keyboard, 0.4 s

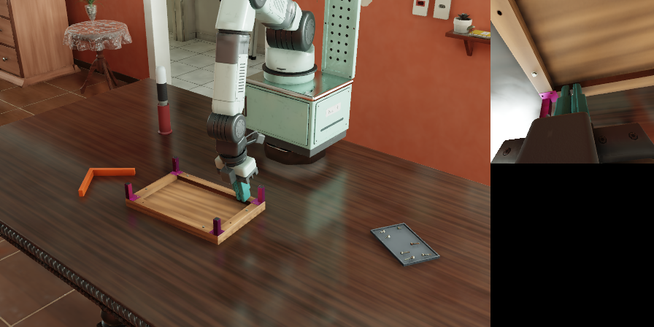R -10 776 1341, 17 96 22, -80 0 60, 5. Camera 815, 0 46 89, 100 0 0

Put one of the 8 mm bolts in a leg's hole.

> z6
